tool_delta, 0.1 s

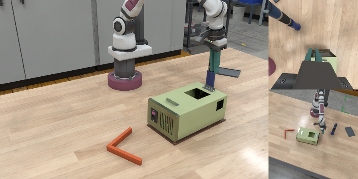R 316 413 1025, 13 98 14, 47 6 -88, 11. Camera 583, 0 44 90, 100 0 0

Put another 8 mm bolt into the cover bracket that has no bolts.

R549482520504496491500
